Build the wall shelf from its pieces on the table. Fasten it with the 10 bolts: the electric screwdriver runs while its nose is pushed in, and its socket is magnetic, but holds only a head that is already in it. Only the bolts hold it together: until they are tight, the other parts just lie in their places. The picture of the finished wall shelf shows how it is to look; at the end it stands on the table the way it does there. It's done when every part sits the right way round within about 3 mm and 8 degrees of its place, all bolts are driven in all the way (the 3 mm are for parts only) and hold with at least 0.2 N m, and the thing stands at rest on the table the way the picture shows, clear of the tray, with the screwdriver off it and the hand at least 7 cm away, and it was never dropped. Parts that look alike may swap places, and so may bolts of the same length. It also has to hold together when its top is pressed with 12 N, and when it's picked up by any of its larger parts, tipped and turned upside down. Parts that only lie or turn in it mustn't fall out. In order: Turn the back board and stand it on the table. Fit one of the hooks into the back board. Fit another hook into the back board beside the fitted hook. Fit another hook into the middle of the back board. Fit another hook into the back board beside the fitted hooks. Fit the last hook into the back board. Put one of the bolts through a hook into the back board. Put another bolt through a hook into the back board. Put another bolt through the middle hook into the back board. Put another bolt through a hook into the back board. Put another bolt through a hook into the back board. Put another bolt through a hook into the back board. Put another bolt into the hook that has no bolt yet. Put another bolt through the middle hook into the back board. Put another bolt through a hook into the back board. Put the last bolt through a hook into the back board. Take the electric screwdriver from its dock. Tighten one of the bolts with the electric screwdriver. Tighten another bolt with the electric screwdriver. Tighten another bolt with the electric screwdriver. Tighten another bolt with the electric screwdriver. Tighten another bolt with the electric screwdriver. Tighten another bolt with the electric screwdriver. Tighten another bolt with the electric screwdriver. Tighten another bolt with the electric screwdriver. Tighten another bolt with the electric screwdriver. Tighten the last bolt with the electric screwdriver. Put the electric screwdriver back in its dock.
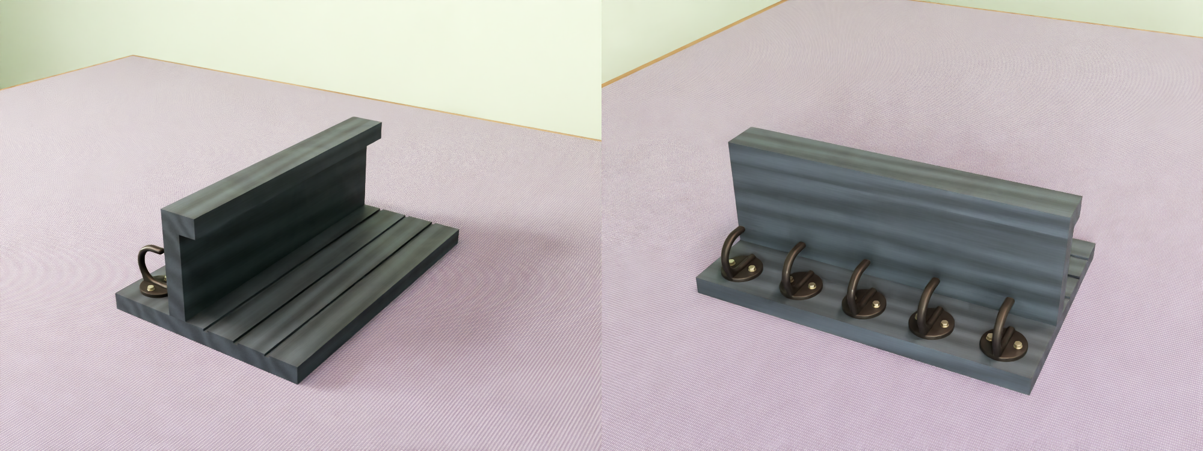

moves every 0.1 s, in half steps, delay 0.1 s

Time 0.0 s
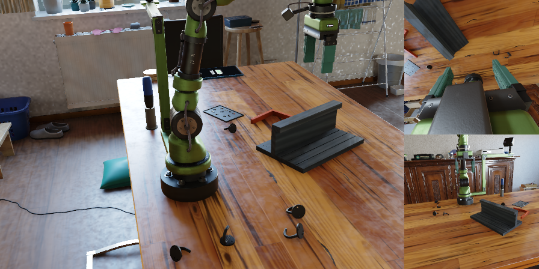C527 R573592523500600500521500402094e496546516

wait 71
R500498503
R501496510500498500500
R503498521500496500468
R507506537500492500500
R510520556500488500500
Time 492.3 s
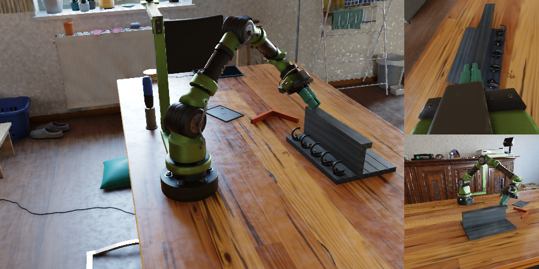C527 R591644580551559437422500437006e523573559

hold
hold
hold
hold
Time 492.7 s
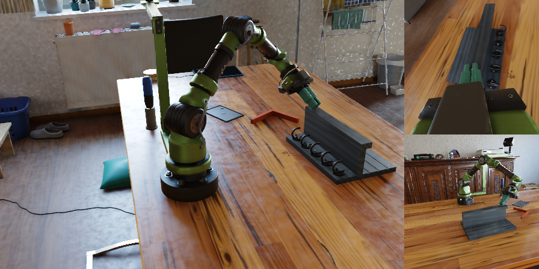C527 R591644580551559437422500437006e523573559

hold
hold
hold
hold
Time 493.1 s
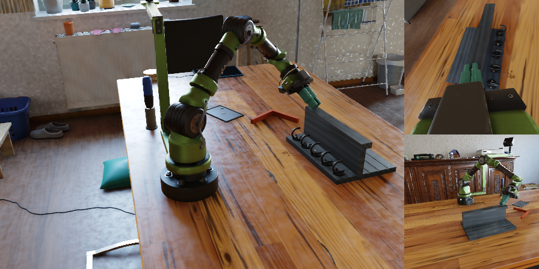C527 R591644580551559437422500437006e523573559

hold
hold
hold
hold
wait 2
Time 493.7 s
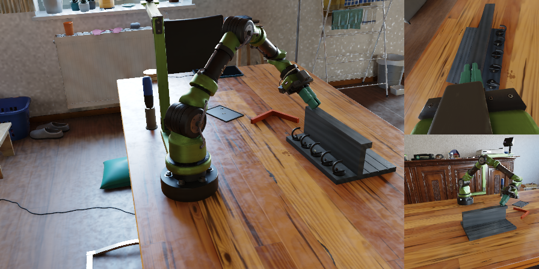C527 R591644580551559437422500437006e523573559

hold
hold
hold
hold
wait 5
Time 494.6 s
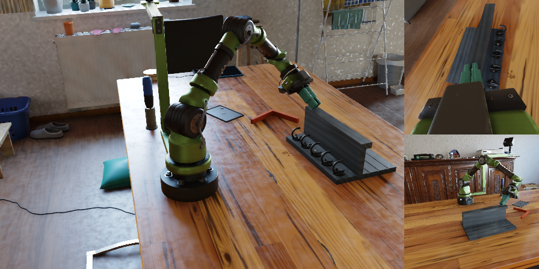C527 R591644580551559437422500437006e523573559

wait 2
R501496501
R500488500500500503500
R495478494502502509500
R489470485506504519500
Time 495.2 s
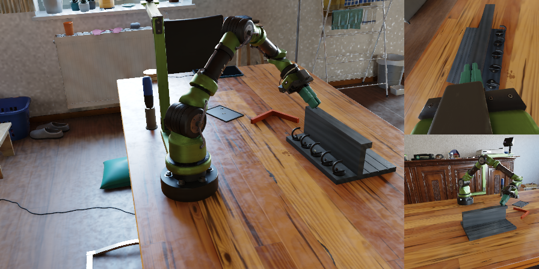C527 R591643580550559437422500437006e523573559

R481474471515510535500
R475484455523516549500
R473500438534518555500
R475516428544522554500
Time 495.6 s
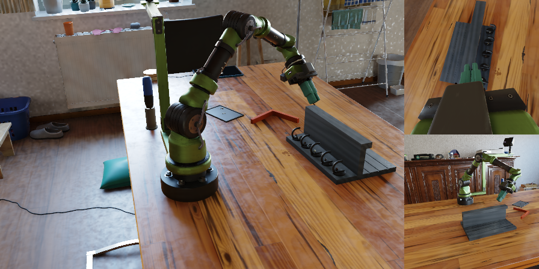C527 R587638574530575441420487442006e524567551

R479528421553526546500
R484534420559530535500
R489540423560534521500
R493546428560540510500
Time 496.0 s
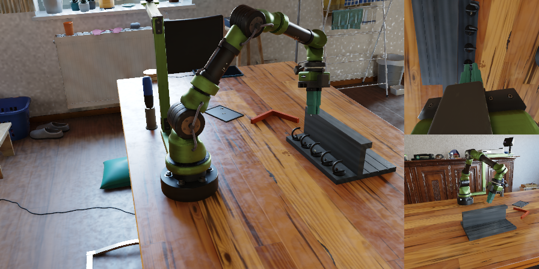C527 R582643558493596473416480450006e527561531

R501552436558546498500
R511554444553550490500e485490419
R516556461542544486500
R515558478530538486500
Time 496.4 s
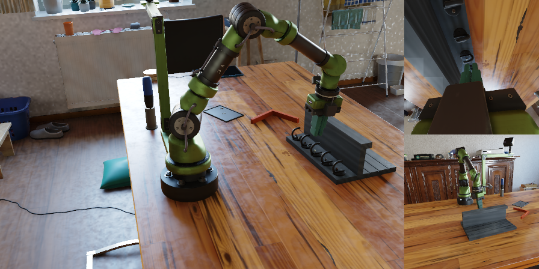C527 R582654544491598518404496474006e525557512

R512554495517526489500
R508548506509514495500
R504538510503506497500
R502528509
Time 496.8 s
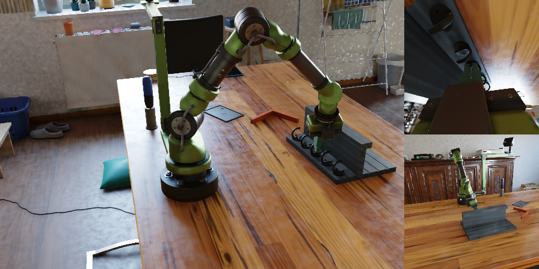C527 R585666542503594533400506493006e528560506

R501516504
R500506503
hold
hold
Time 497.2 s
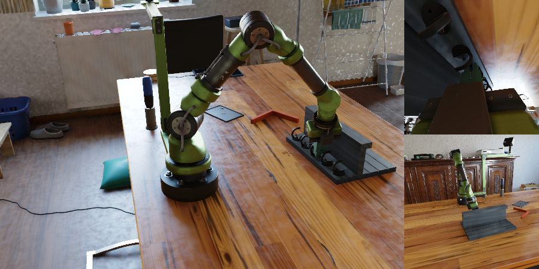C527 R585670543504594534400506495006e530562506

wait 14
R500502500
hold
R501504499
R501506499
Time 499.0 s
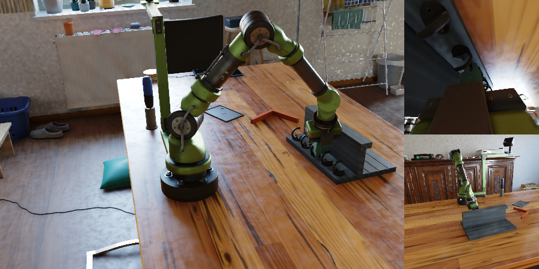C527 R585670543504594534400506494006e530562506

hold
hold
hold
R500500500
R503500500
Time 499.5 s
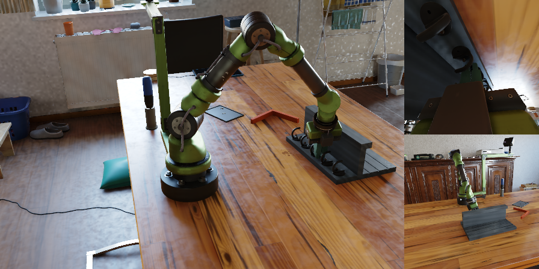C527 R585671543504594534400506495006e531562506

hold
hold
R500500500
hold
hold
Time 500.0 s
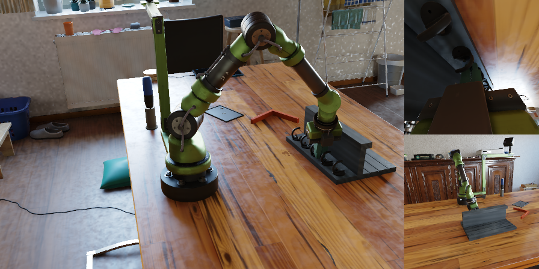C527 R586671543504594534400506494006e531562506

hold
hold
hold
hold
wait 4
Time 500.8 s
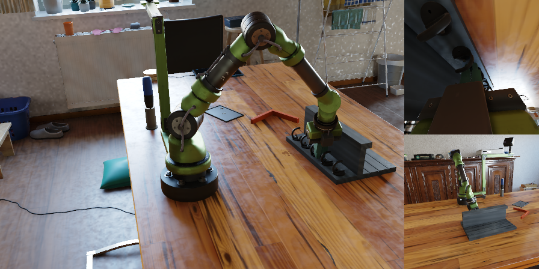C527 R586671543504594534400506494006e531562506

hold
hold
hold
hold
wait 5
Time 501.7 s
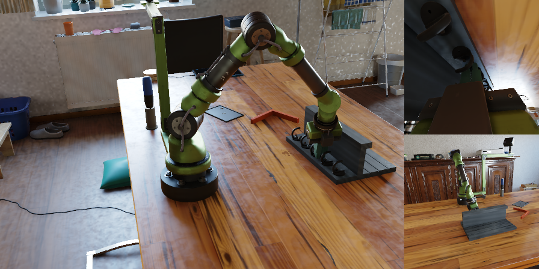C527 R586671543504594534400506494006e531562506

R500502500
hold
R500504500
hold
hold
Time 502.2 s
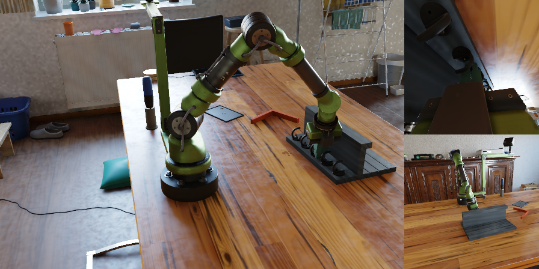C527 R586671543504594534400506494006e531562506

hold
hold
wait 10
R500498500
hold
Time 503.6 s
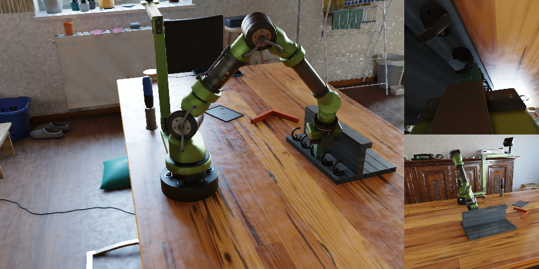C527 R586672543504594534400506494006e531562506

hold
R500500500500500500514
R500500500500500500504
hold
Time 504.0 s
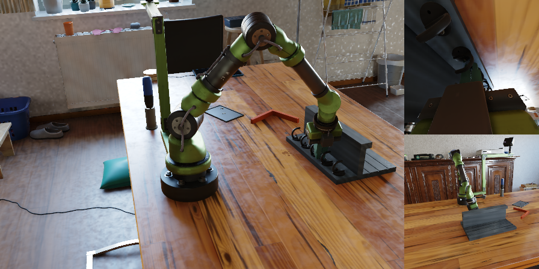C527 R586671543504594534400506494006e531562506

hold
hold
hold
hold
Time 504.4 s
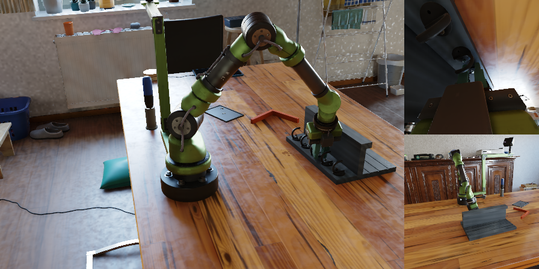C527 R586671543504594534400506494010e531562506

hold
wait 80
R501496499
R500488497
R499478493
